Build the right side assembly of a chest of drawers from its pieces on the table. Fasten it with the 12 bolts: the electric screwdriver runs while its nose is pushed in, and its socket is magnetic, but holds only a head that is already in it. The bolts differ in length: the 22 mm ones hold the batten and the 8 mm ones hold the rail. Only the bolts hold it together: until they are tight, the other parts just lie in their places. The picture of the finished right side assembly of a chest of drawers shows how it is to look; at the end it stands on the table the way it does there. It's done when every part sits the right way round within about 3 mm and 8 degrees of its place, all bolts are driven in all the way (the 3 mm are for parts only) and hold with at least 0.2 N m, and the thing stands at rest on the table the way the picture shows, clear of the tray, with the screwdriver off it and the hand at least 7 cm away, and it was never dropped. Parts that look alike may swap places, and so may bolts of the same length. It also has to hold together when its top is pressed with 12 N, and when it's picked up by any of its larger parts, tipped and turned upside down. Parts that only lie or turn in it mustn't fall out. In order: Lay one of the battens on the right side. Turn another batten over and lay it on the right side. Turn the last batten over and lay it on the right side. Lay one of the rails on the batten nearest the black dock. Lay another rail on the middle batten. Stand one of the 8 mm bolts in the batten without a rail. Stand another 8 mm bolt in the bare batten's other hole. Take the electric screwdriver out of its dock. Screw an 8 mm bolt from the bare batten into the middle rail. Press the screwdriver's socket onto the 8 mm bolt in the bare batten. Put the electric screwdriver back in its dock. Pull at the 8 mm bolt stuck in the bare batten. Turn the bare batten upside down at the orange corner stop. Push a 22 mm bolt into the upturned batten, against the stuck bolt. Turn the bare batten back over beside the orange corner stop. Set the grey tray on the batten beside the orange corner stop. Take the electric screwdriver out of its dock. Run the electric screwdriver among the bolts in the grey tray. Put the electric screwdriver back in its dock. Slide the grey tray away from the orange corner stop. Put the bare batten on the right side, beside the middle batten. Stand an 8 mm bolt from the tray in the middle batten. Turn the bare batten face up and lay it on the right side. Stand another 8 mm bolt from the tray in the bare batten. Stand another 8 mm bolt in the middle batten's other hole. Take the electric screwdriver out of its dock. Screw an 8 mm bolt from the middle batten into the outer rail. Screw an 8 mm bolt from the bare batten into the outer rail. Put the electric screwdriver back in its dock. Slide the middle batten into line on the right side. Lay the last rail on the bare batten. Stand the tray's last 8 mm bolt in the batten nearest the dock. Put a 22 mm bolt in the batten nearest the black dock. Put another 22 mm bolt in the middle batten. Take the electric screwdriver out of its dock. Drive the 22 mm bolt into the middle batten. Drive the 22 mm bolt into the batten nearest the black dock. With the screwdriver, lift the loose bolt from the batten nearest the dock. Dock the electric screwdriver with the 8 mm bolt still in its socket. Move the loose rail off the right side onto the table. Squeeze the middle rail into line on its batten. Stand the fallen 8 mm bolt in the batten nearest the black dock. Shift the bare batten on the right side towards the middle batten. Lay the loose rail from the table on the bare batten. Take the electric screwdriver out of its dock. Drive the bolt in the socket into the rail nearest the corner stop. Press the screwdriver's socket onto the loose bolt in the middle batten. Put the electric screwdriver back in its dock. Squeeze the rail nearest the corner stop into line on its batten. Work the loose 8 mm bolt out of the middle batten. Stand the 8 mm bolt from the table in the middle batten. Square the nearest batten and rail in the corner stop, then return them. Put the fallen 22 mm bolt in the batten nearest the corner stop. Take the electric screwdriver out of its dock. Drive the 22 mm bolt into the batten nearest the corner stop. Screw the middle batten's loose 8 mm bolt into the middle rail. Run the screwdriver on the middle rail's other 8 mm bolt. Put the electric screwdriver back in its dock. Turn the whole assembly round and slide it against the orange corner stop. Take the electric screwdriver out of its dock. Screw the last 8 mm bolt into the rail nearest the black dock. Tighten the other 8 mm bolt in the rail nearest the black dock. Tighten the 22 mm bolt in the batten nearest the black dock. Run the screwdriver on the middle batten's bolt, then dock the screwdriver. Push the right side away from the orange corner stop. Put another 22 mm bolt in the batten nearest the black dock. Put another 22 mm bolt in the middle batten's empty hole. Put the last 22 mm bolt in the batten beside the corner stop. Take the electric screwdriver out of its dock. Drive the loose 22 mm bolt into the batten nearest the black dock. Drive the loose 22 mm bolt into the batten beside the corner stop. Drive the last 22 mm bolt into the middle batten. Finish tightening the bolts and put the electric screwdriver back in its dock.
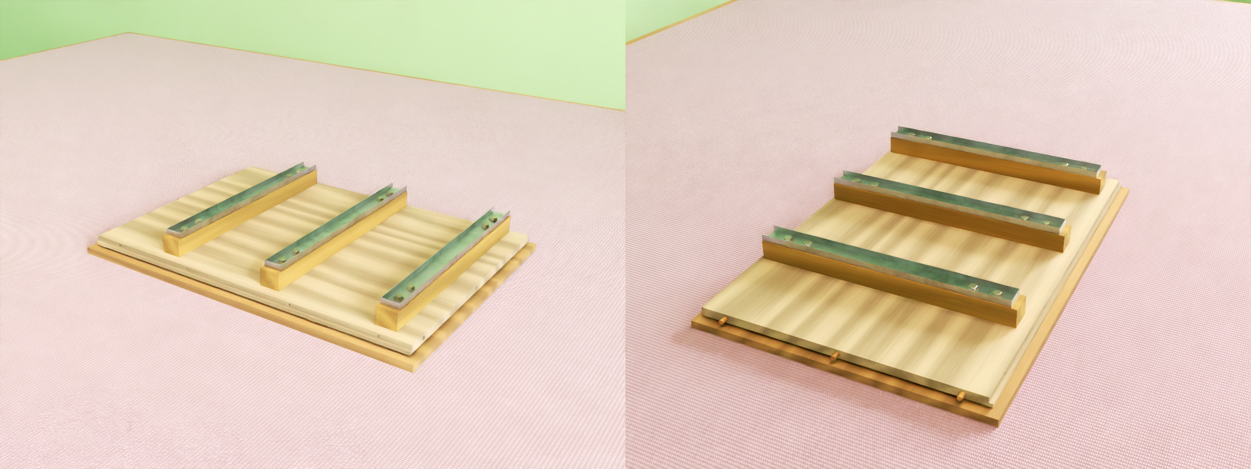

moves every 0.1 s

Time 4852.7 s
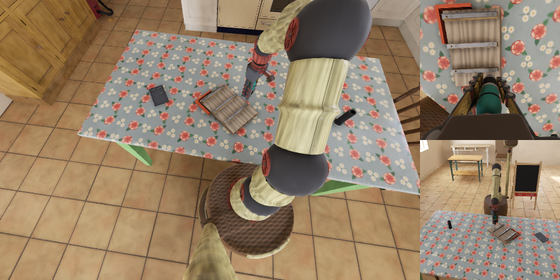C566 R552675397499600501575500566033e546543313

R500503498
hold
R500502498500500500500
hold
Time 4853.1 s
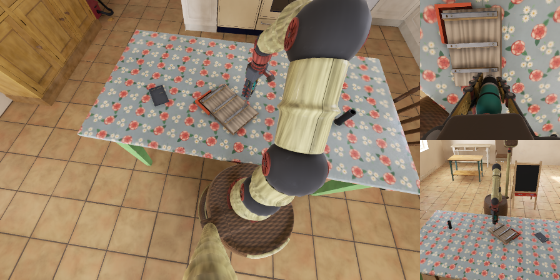C566 R552675397499600501574500567033e546543313

R500503498
hold
hold
hold
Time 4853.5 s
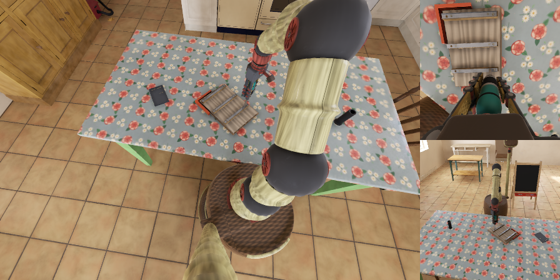C566 R552675397499600501575500567033e546543314

hold
hold
hold
hold
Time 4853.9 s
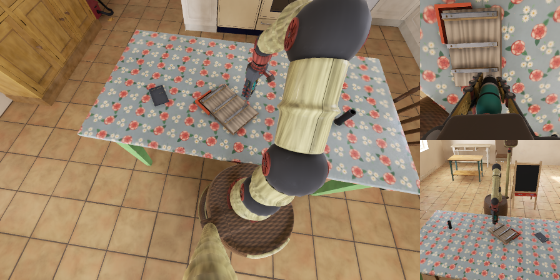C566 R552675397499600501575500567033e546543314

hold
hold
hold
hold
